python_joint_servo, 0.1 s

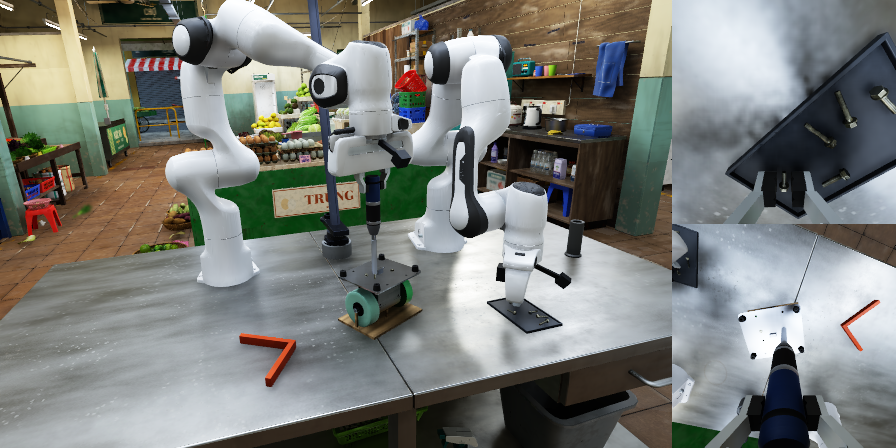R joints 10 -6 29 124 4 61 19, 458 -27 336, 1 1 -100, 31 -95 0, 31. L joints 20 24 -11 145 23 12 33, 499 331 22, 0 0 -100, 73 -68 0, 12. Camera 1300 -319 541, -92 23 -31, 25 97 -5
right.servo_j([0.174, -0.106, 0.510, 2.168, 0.061, 1.058, 0.337])
right.gripper.move(0.031)
left.servo_j([0.341, 0.421, -0.195, 2.533, 0.409, 0.217, 0.583])
left.gripper.move(0.012)

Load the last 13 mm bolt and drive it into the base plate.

right.servo_j([0.174, -0.104, 0.510, 2.171, 0.060, 1.053, 0.339])
right.gripper.move(0.000)
left.servo_j([0.333, 0.432, -0.185, 2.529, 0.417, 0.208, 0.577])
